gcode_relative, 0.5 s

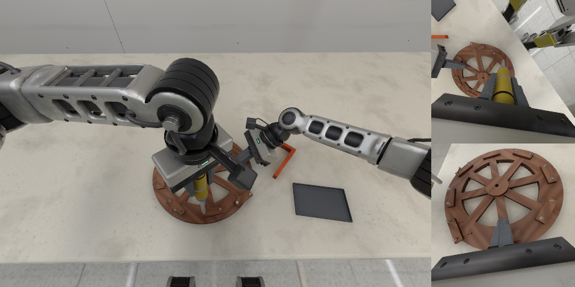R 433 -65 26, -15 66 -73, 97 23 1, 0. L 274 32 207, 0 0 -100, -60 80 0, 30. Base. Head 0 53. Camera 113 0 548, 60 0 -80, 0 -100 0

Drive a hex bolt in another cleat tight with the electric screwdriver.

T2 G91 G1 X0.1 Y0.1 Z-4.5 A0.0 B0.0 C0.0 S19.9
